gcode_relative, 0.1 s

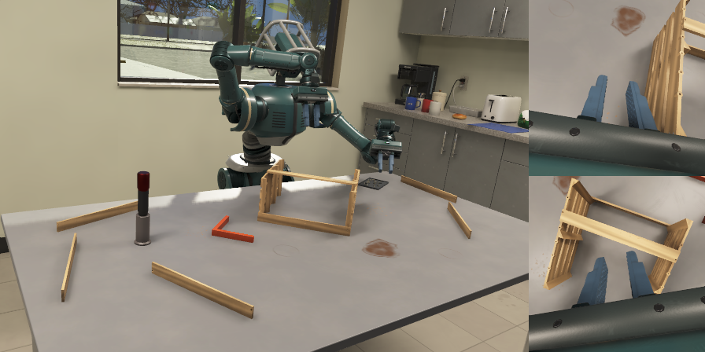R 487 -182 330, 36 -10 -93, -25 -97 0, 26. L 588 104 172, 59 -51 -62, -65 -76 0, 25. Base. Camera 1717 -1204 589, -79 54 -28, 54 83 8

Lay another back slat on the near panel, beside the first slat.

M100 (base) 0.0 6.6 0.0
